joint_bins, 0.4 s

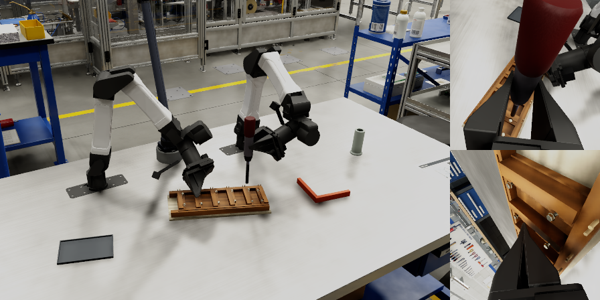R joints 65 9 133 3 136 -35, 326 -61 44, 82 6 -57, -58 12 -81, 0. L joints 3 11 108 59 21 92, 367 107 201, -4 -93 -37, -100 5 -1, 29. Camera 1417 -640 873, -75 47 -48, 52 85 2

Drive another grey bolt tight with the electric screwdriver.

128 128 128 128 128 128 0 128 129 129 127 129 127 65
